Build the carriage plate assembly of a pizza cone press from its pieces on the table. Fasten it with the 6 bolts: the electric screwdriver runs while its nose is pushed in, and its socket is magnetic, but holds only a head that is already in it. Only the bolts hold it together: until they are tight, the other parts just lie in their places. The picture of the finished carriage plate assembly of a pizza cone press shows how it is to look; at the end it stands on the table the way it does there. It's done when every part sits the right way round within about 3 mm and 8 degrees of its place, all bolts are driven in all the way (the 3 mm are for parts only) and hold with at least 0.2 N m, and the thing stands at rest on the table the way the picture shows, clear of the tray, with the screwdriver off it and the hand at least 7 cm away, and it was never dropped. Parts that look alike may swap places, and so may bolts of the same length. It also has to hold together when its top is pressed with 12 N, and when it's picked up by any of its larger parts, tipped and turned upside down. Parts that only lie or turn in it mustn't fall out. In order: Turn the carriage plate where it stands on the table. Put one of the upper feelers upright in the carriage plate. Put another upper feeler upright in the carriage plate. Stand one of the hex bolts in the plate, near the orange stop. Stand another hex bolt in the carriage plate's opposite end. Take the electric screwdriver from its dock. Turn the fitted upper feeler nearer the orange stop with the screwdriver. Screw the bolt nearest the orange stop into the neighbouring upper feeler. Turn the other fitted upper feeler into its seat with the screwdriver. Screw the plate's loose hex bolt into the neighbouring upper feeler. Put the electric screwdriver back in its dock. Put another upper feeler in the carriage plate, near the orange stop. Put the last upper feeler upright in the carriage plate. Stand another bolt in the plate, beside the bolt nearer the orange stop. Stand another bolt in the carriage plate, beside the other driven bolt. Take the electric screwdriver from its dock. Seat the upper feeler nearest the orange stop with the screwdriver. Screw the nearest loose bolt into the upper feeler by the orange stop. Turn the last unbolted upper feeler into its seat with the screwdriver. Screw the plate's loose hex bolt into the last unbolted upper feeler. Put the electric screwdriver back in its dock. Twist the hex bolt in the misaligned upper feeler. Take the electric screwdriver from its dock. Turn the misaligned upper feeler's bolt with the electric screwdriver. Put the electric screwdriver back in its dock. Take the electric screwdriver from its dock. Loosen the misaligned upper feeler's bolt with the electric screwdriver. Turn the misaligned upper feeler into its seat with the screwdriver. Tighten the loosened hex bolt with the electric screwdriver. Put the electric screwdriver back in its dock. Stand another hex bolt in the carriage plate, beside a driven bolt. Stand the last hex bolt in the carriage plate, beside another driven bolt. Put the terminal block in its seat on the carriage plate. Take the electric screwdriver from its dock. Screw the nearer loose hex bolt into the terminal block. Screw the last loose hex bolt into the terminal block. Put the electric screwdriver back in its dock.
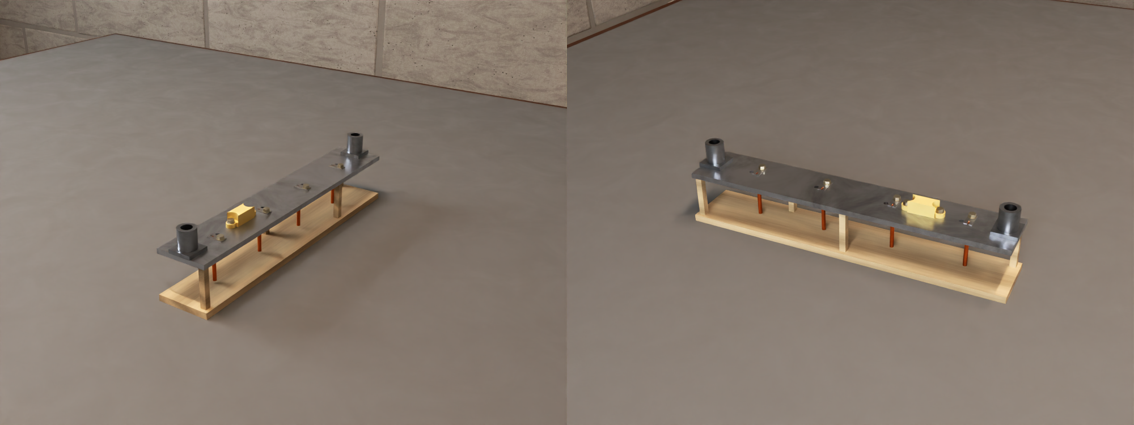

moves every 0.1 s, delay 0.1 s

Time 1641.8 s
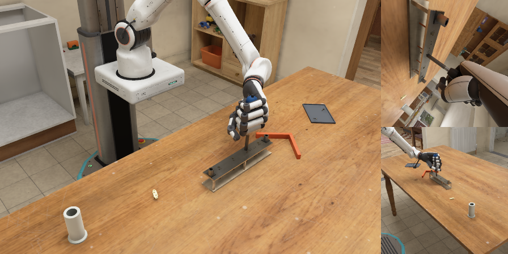C534 R529641457421516441561515422000t549592645i529559590m508556592r486551585l468548581e494549560

R503499492501483499500
R504499493500483499500
R505499493500482499500
R505499493501482499500m498511496
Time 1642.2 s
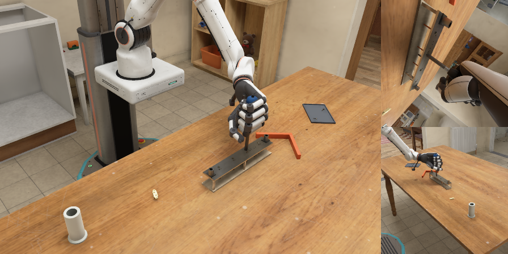C534 R532641453436516425577515438000t549592645i529559590m508556592r486551585l469549581e487544561

R505499494501483499500
R506499494501483499500
R506499495501483499500
R506499495501483499500
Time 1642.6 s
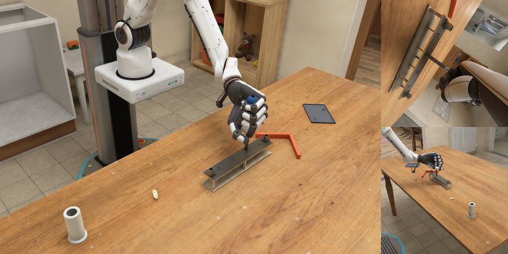C534 R537641450460516410591516462000t549592645i529559590m508555592r486551585l469549581e481540561

R507499496501482499500
R507500496501482499500
R507500497501483499500l500507491
R507499498501483499500
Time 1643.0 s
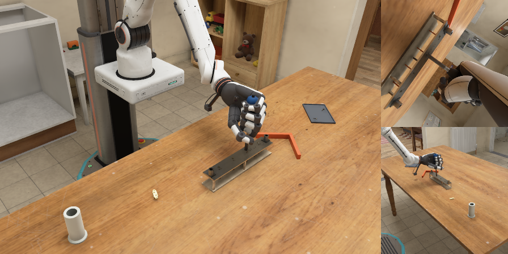C534 R542641448484516403598516486000t549592645i529559590m508555592r486551585l469549581e475538559

R508499498501483499500r499511496
R507499498501485499500
R503499499501491499500
R500499500
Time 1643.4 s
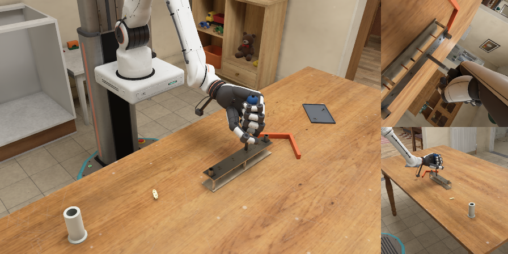C534 R546641448504516401599515507000t549592645i529559590m508555592r486551585l468548581e470538555

Rm499511495l501507490
hold
hold
R503499500500495501500
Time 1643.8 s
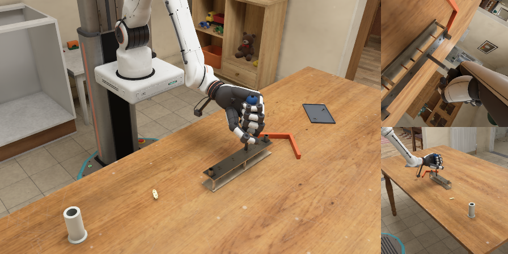C534 R546641447507516402598515509000t549592645i529559590m508555591r486551584l469548580e470538555

R508499500501487501500m499511496
R509499500501484500500
R509499501501483500500l501508491
R509499502501482500500
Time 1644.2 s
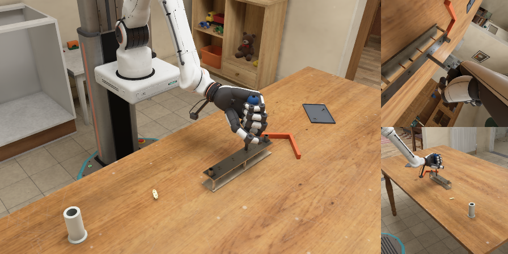C534 R551641448525516404595516527000t549592645i529559590m508555591r486551584l469548580e468538552

R508499503501482499500
R508499503501482499500l500508492
R509500504500482500500
R509500505501482500500
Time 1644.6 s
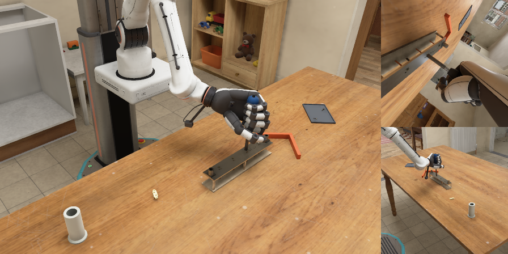C534 R556641450549516414584517551000t549592645i529559590m508555591r486551584l469548580e465541546

R508501505501482500500
R508500505501482500500
R507500506501482500500
R506499507500482499500
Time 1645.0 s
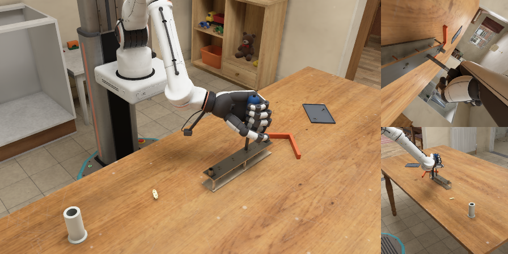C534 R560641453568517428570517570000t549592645i529559590m508555591r486551584l469548580e464546539

R506499508500482499500
R506499508500483500500m499512497
R506499508500483500500
R505499509500482500500
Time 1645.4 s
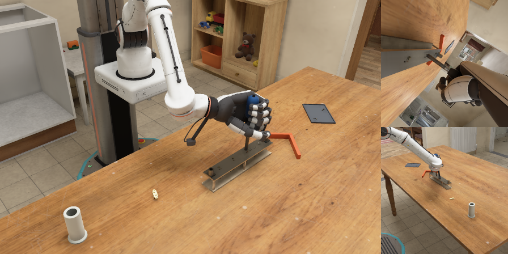C534 R564641458586516452546517587000t549592645i529559590m508555591r486551585l469548580e465553532

R505499509500483500500
R504499509500483500500
R504498509500482500500
R503498510500483500500
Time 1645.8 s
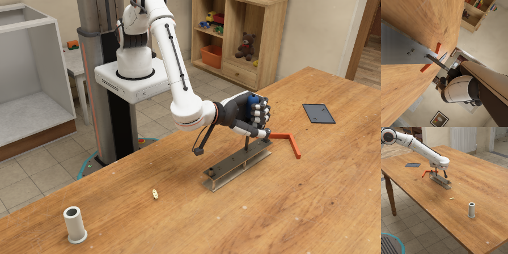C534 R566641463596516476521517596000t549592645i529559590m508556592r486551585l469548581e467562525

R503498510500483500500
R502499510500482500500
R502499510500483500500
R501499507500489500500
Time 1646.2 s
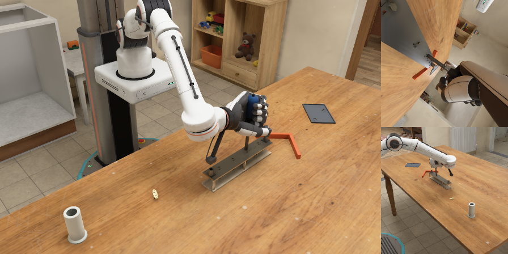C534 R567641468599516502495517598000t549592645i529560590m508556592r486551585l469549581e471574519

Ri499500495
hold
hold
hold
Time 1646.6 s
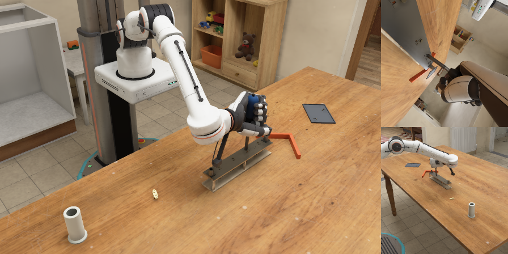C534 R567641470598516509488517598000t549592645i529559590m508556592r486551585l469549581e473579518

Rm498511496
Ri500500495
hold
Rm499511496
Rr498511497
hold
hold
hold
Ri500501495
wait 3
Rr499511496
hold
R499498501
R499496500
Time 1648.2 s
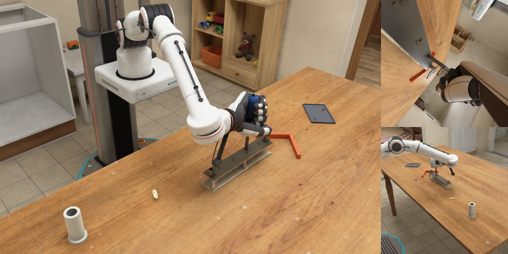C534 R567641470598516509488517598000t549592645i529559590m508555591r486551585l469549581e473579518

R499494500
R499494499500504500500
R499495496500509501500
R498498494501513501500
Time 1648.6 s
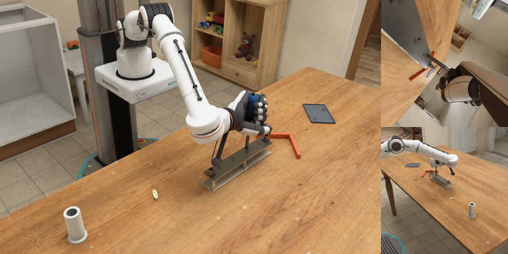C534 R567640469599515506491517598000t549592645i529559590m508555592r486551585l469549581e472577518

R497498493501514501500i499501496
R496498493500514502500
R496498493500514502500
R496498494500514502500
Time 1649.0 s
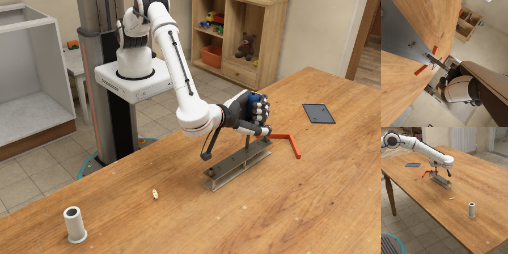C534 R567639465598515487511516598000t549592645i529560590m508555592r486551585l469549581e469567522

R496497494500514502500
R496497494501514501500
R496498494501514501500
R495498495500515501500
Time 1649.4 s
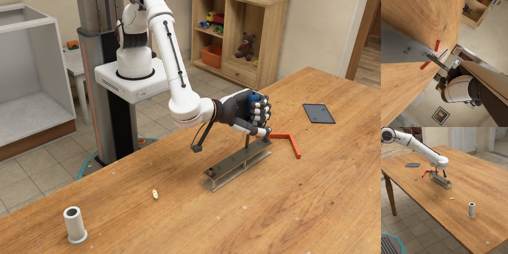C534 R566639460593516466532515594000t549592645i529560590m508555592r486551585l469549581e466559527

R495498496500514502500
R494498496501514502500
R494498495501514501500r498510496
R494499496501514501500
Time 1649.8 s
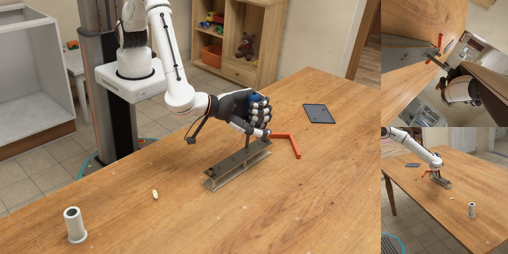C534 R563639456583516447551516584000t549592645i529560590m508555592r486551585l469549581e464551533

R494499496500514501500
R493499496500515501500i500500495
R493499496501515500500
R493499497501514500500
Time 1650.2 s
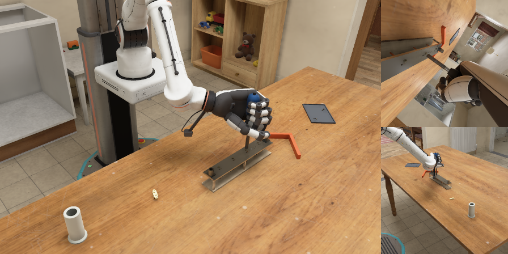C534 R560639453569516430568516571000t549592645i529559590m508555592r486551585l469549581e464546539

R492499497501514501500
R491497498501514501500
R492497499500515500500
R492498499500515500500
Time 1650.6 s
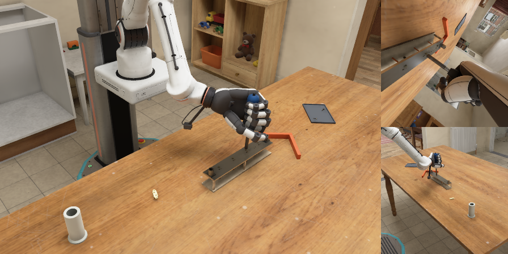C534 R556639450553517417582515555000t549592645i529559590m508555592r486551585l469549581e464542545

R492499500501514501500i500501495
R492499500501514501500r499511496
R493497500500514500500
R492497500501515500500
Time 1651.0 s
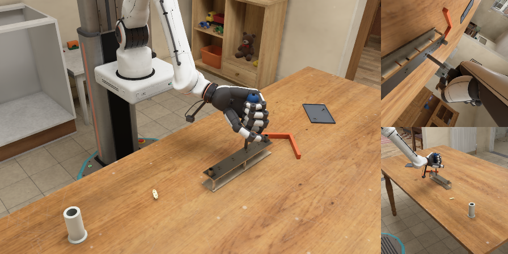C534 R553640449536517408591516539000t549592645i529559590m508555591r486551585l469549581e466539550

R490498501501515500500
R491497502500515500500l501508491
R491497502500515500500
R492497501500514500500
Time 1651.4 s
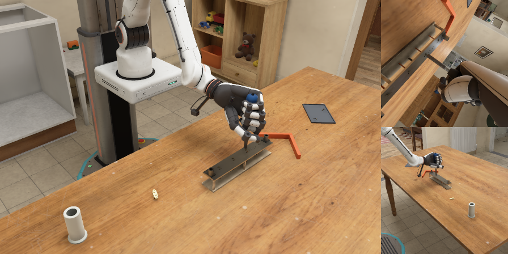C534 R548640448515517403597516518000t549592645i529559590m508555591r486551585l469549581e468537555

R493498500500515500500
R494498501501515500500
R494497503501515500500
R493496504500515500500l500507491
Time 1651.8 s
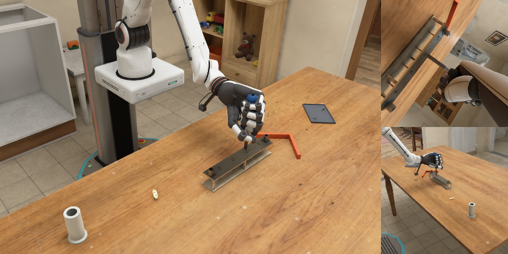C534 R543640448491518402599516494000t549592645i529559590m508555591r486551585l469549581e471537558

R493497504500515500500
R493497504500515499500
R493498504500515499500
R494498504500514500500
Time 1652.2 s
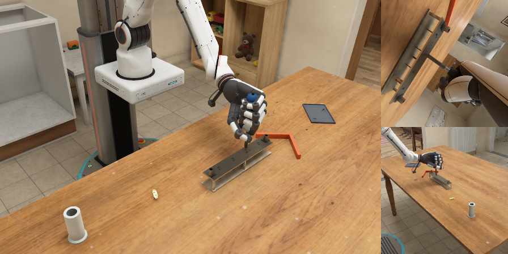C534 R538639449470518406595516472000t549592645i529559590m508555591r486551585l469548580e476537561

R494498504500515500500i499501496
R494498505500515500500
R494498505500515500500
R494498505500515500500
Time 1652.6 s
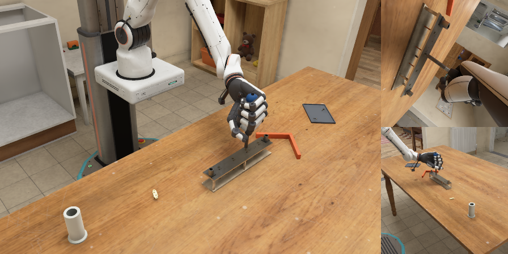C534 R534640451451518415587516453000t549592645i529559590m508555591r486551585l469548581e481540562

R494498506500515500500
R495498507500515499500
R496497506499515499500
R497497506499515500500
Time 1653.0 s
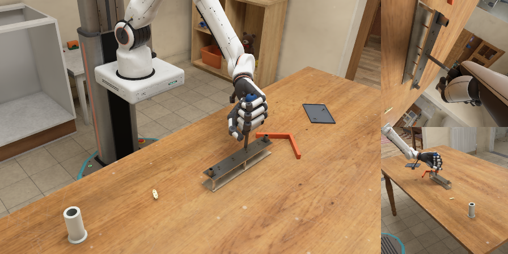C534 R531640454435518426576516437000t549592645i529559590m508555591r486551585l469548581e486543562

R497497507500515500500
R497497507500515500500
R497497507500515500500l501508491
R497498507500515500500
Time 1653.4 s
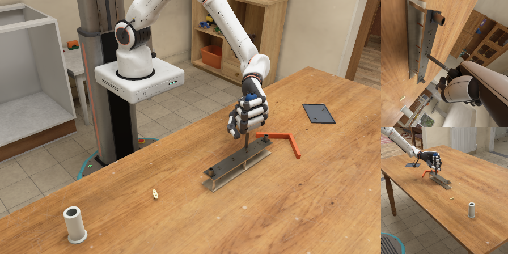C534 R528639458419518444558516420000t549592645i529559590m508555591r486551585l469548581e493548561

R497498507500515500500i500501495
R498498507499515500500
R499498508499515499500
R500499508500515500500
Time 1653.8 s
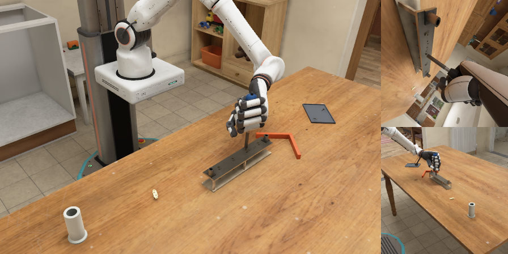C534 R526640462409518463539516410000t549592645i529559590m508555591r486551585l469549581e498554559

R499499507500515500500
R499498506500515500500
R500497506499514500500
R500497505499511500500
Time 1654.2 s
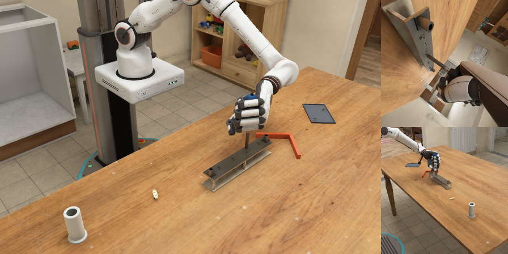C534 R525640466403518484519517403000t549592645i529559590m508556591r486551585l469549581e504562555

R500497503500508500500
R500497501500505500500
hold
hold
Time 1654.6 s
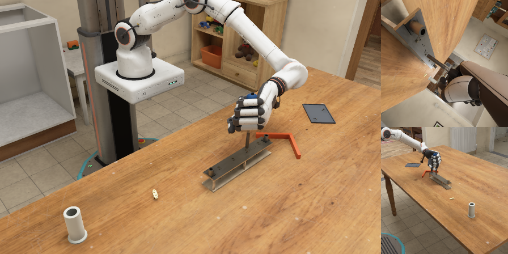C534 R526640468402518496507517402000t549592645i529559590m508556591r486551585l469549581e506568553

hold
hold
hold
Rl500507491
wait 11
Rl501508491
hold
hold
R498499501
R498500501
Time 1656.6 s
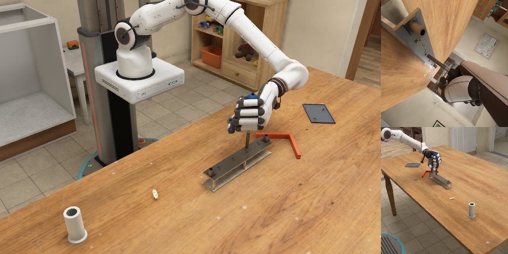C534 R526640468402517497506516402000t549592645i529559590m508556591r486551585l469549580e507569553

R498500501499500499500
R498501500
hold
Rm499511495
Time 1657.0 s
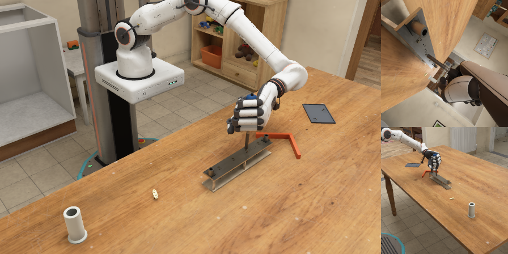C534 R525640469402517497506516401000t549592645i529559590m508556591r486551585l469549580e507568553

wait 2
Rl500508492
R498499501m499511496
R498499501500501499500
hold
R499500500
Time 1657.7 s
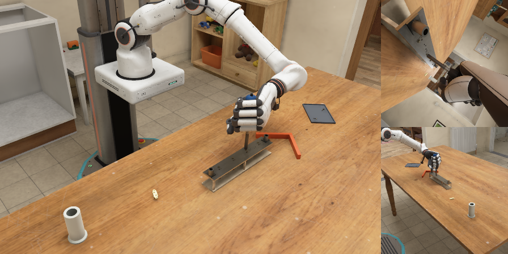C534 R525640469402517497506516401000t549592645i529559590m508556591r486551585l469549581e507569553

hold
R499500500
hold
R499500500
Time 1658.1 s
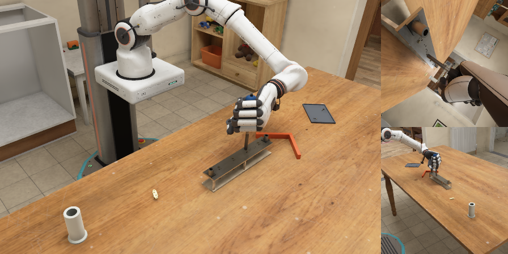C534 R525641469402517497505516401000t549592645i529559590m508556591r486551585l469549581e507569553

hold
R499499501
hold
R498499501
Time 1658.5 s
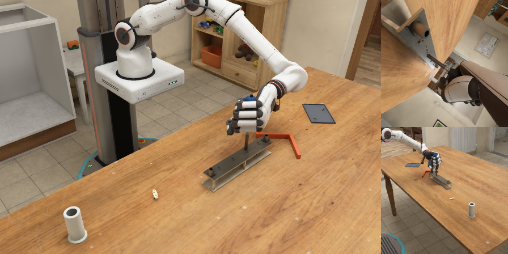C534 R525641469402517498505516401000t549592645i529559590m508556591r486551585l469549581e507569553

hold
R498500500
R498501500
hold
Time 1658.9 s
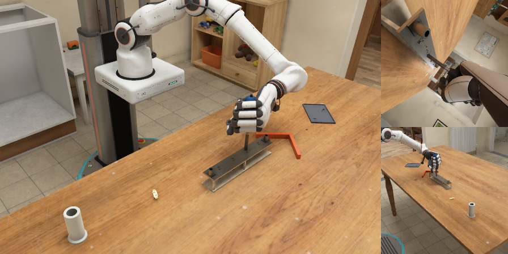C534 R525641469402517498505515401000t549592645i529559590m508556591r486551585l469549581e507569553

R499501500m498511496
R499500500l500507491
hold
R499499499500497500500
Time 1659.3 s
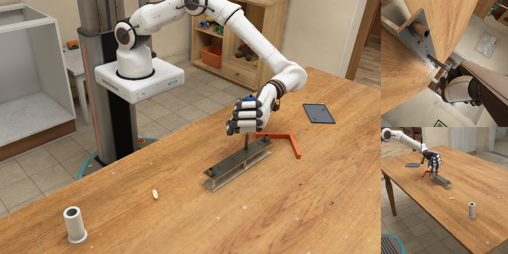C534 R525642469402518497505516401000t549592645i529559590m508556591r486551585l469548581e507569553

R499499497500494500500
R499499497500493500500
R499499497500493500500
R499499497500493500500
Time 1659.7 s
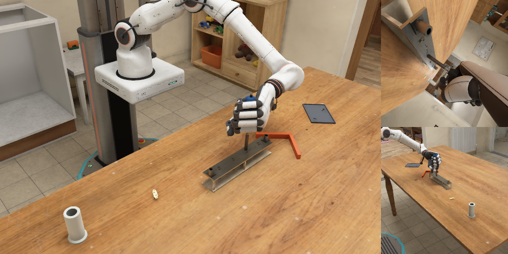C534 R525642467402518491512516402000t549592645i529559590m508555591r486551585l468548580e505566554

R499499496500493500500m499511496
R499499497500493499500
R499499497500493499500
hold
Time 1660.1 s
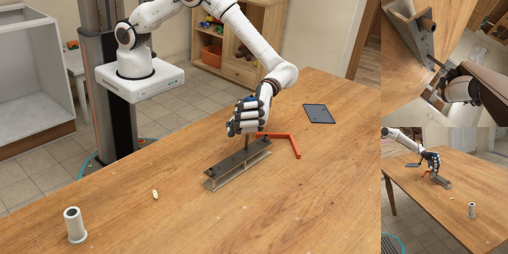C534 R525641465404518481522516404000t549592645i529559590m508556591r486551585l468548580e503562555

hold
hold
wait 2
Rl501508491
hold
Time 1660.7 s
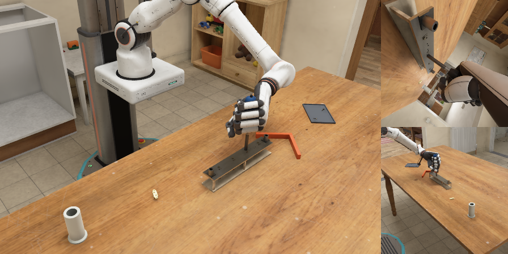C534 R525641465404518477525515405000t549592645i529559590m508556591r486551585l468548580e503561556

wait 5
Rl500508492
hold
R499499500500499500500
R500499496501493500500
R500499492501487499500
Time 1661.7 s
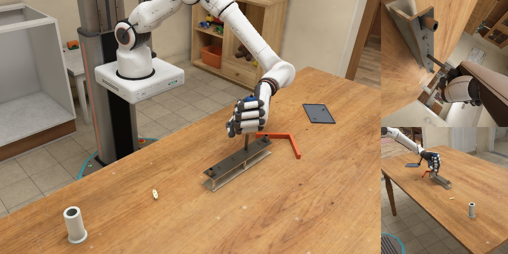C534 R525641464404517477526515405000t549592645i529559590m508556591r486551585l469549581e503561556

R500499491501484499500
R501499491500483499500i500502496
R501499491500483499500
R501499492500483499500
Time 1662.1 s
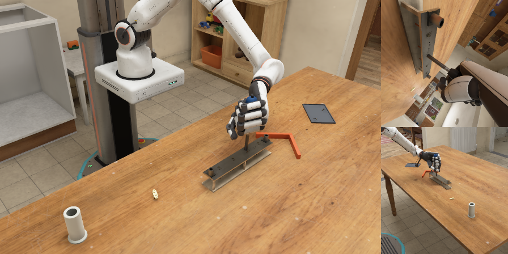C534 R527641460411517457546517413000t549592645i529559590m508556591r486551585l469549581e498554559

R502499492500482499500
R503499492500483498500
R503499492500483498500
R504499492500483499500
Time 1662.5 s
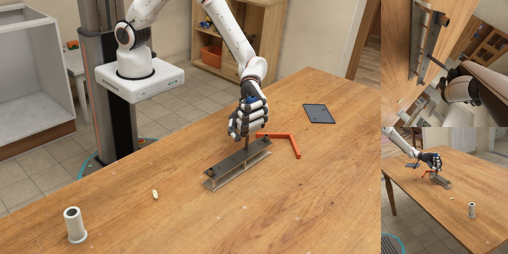C534 R530641455425517436566516427000t549592645i529560590m508556591r486551585l469549581e491547561

R504499493500483499500
R505499493501483499500i500501495
R505499493501483499500l500507491
R506499494500483499500
